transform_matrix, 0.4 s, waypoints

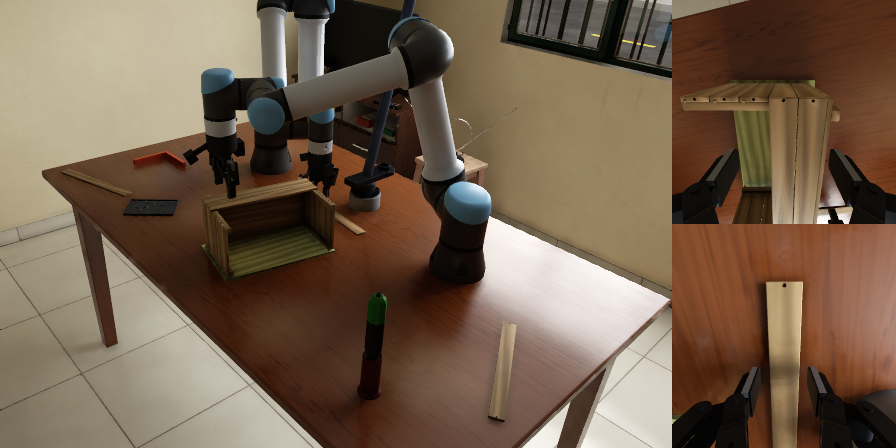R 117 -92 798, 0 0 -100, -99 10 0, 46. L 503 -16 967, -2 0 -100, -20 -98 1, 83. Camera 1223 1163 1638, -60 -63 -49, -74 67 4
right matrix: -0.103 -0.995 0.000 0.117 -0.995 0.103 0.003 -0.092 -0.003 0.000 -1.000 0.798; gripper: 0.046
left matrix: 0.979 -0.201 -0.024 0.503 -0.201 -0.980 -0.004 -0.016 -0.023 0.009 -1.000 0.967; gripper: 0.083

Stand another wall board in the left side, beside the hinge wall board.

right matrix: -0.103 -0.995 0.002 0.116 -0.995 0.103 0.007 -0.092 -0.008 -0.002 -1.000 0.786
left matrix: 0.979 -0.201 -0.024 0.504 -0.201 -0.980 -0.004 -0.016 -0.022 0.009 -1.000 0.967
